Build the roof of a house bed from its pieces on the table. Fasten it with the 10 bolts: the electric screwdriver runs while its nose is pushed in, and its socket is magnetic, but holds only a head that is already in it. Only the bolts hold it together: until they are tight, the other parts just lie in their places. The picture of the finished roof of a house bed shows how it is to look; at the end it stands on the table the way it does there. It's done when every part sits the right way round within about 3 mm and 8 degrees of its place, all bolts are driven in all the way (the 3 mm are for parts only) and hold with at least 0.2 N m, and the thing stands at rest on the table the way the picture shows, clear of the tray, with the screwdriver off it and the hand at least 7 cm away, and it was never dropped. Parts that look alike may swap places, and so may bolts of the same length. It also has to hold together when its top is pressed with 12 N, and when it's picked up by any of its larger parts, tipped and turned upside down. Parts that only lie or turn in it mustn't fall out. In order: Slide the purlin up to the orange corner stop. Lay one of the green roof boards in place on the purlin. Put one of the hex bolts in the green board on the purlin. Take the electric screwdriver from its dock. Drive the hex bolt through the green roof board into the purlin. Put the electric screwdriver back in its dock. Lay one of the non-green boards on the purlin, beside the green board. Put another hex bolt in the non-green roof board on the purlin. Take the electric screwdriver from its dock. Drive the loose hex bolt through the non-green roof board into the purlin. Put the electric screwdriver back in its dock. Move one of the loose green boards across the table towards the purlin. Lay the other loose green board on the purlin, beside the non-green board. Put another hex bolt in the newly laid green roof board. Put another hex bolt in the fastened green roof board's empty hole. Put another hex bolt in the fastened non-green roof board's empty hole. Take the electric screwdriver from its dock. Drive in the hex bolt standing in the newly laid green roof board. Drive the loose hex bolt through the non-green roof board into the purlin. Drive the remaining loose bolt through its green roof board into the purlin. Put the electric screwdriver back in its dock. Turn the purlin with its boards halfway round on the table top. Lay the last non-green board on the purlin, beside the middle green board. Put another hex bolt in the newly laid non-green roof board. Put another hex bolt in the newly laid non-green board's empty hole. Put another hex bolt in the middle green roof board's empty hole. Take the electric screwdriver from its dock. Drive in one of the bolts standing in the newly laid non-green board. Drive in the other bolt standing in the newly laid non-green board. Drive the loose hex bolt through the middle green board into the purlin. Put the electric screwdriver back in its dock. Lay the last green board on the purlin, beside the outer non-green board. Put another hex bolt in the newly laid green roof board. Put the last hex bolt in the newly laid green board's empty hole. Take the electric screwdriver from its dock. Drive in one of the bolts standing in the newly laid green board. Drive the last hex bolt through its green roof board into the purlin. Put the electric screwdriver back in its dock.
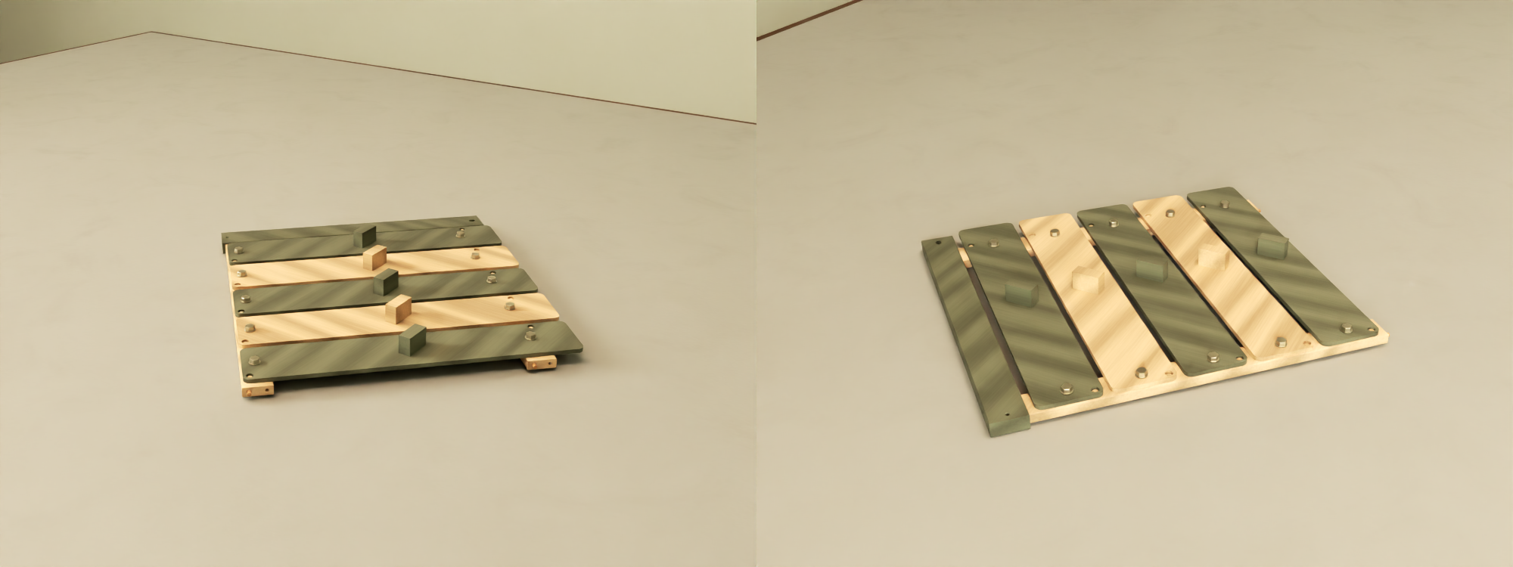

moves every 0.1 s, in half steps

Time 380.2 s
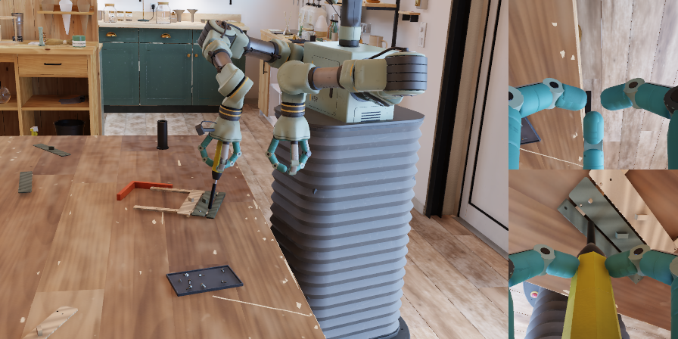C517 R478626659481598503483494598025t500479632i517509633m482510632e473543721 L525616622499600500579501561015t500516633i513493633m486492633e583545585

R501508504
hold
hold
R500504504502500499500
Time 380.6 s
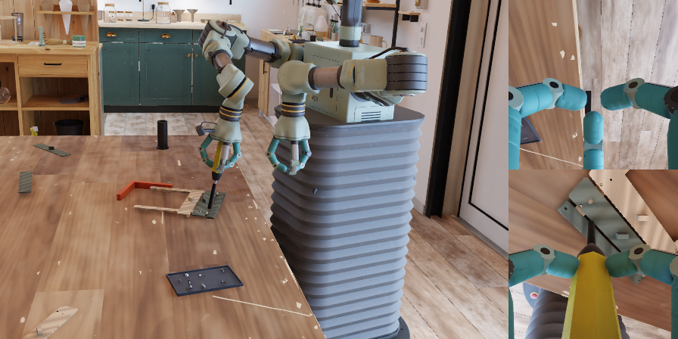C517 R478627659481598503483494598025t500479632i518509633m483510632e473543721 L525616622499600500579501561015t500516633i513493633m486492633e583545585

R501506504t500510495
hold
hold
R501504504
hold
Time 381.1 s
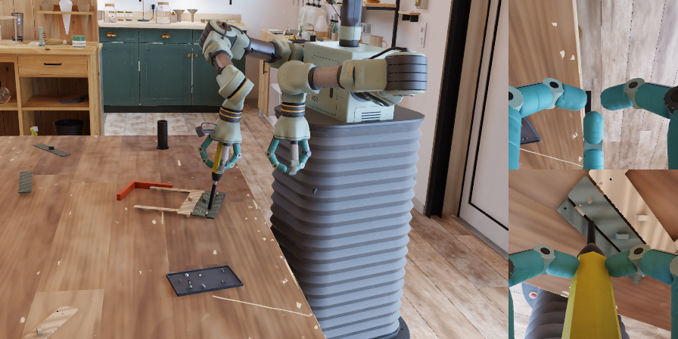C517 R478627659481598504483493598025t500479632i517509633m483510632e474543721 L525616622499600500579500561015t500516633i513493633m486492633e583545585

R500506504m512490490
hold
Ri487492491
R501506502
